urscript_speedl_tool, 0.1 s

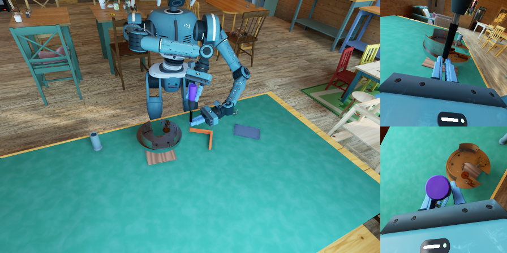R 43 577 856, -25 82 -52, -90 0 43, 35. L 53 733 863, -89 17 -42, -42 0 91, 8. Base. Camera 876, 4 66 75, 100 -6 0

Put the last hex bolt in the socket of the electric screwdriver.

speedl(in_tool([0.003, -0.001, -0.002, 0.00, 0.00, 0.00]), a=5) # right
rq_move(253) # right
speedl(in_tool([0.000, 0.000, 0.000, 0.00, 0.00, 0.00]), a=5) # left
rq_move(214) # left
set_base([0.000, 0.000, 0.00])
